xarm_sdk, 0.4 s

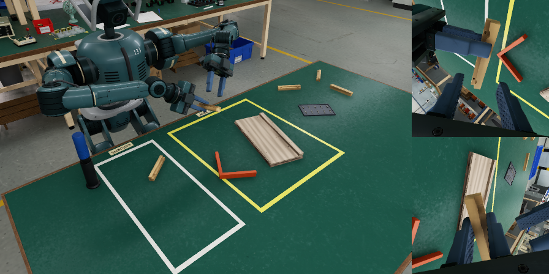R 448 137 948, 20 80 -56, -25 60 76, 18. L 460 180 1001, 48 -59 -65, 20 80 -57, 44. Base. Camera 1220 -461 1535, -63 50 -60, 62 78 -1
right.set_servo_cartesian([448.2, 137.3, 948.0, 126.4, 18.6, 179.3])
right.set_gripper_position(136)
left.set_servo_cartesian([459.9, 180.1, 1000.7, -139.0, 30.0, -170.9])
left.set_gripper_position(340)
base.move(0.0, 0.0, 0.0)

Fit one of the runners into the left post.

right.set_servo_cartesian([448.1, 137.3, 948.0, 126.4, 18.6, 179.3])
right.set_gripper_position(14)
left.set_servo_cartesian([472.7, 165.5, 985.7, -139.0, 30.0, -170.4])
base.move(0.0, -0.1, 0.0)
